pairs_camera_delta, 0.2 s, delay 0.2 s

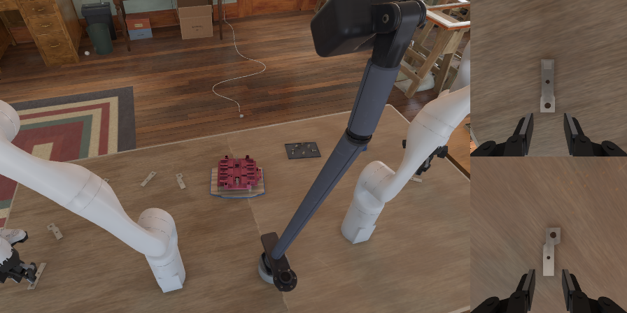R 739 42 1228, 4 71 70, 41 -65 64, 34. L -650 370 943, 1 70 71, 100 2 -4, 38. Camera 989, -1 -70 -71

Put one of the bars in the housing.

L: position x=-1 y=+25 z=+24 rotation rx=+0.0 ry=+0.1 rz=+0.1
